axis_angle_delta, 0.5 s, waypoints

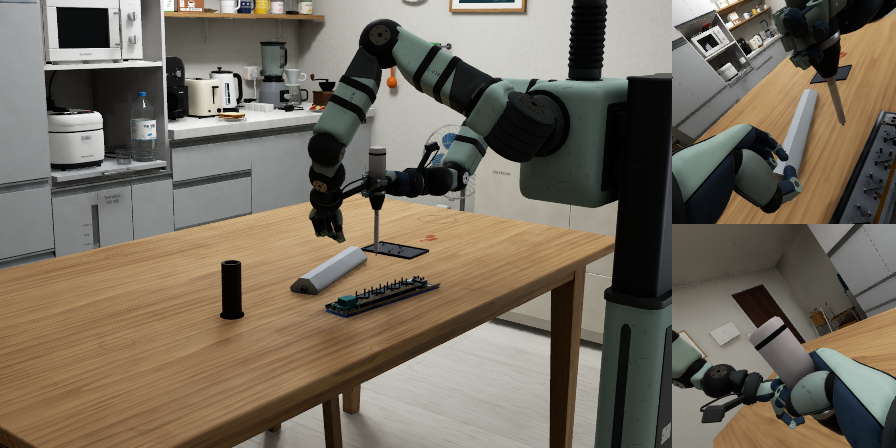R 424 189 1004, -32 95 -1, 95 32 3, 0, tips 12 41 100, 18 42 103, 4 30 97, -10 37 99. L 456 256 885, -14 -28 -95, -91 42 0, 2, tips 15 -28 90, 15 -50 91, 5 -37 62, -9 -34 55. Base. Camera -667 1578 1326, 63 -74 -23, -76 -65 1

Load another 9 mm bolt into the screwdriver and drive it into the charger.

right position: 0.0 0.0 0.0; rotation: -0.88 -0.48 -0.05 0.2; thumb: 0.9 2.2 -1.3; index: -0.2 -2.2 -1.6; middle: 0.0 -0.2 -0.1; ring: 0.1 -0.2 0.0
left position: 0.0 0.0 0.0; gripper: 0.2; thumb: 0.0 0.0 0.0; index: 0.0 0.0 0.0; middle: 0.0 0.0 0.0; ring: 0.0 0.0 0.0
base: -3.9 11.9 -0.1
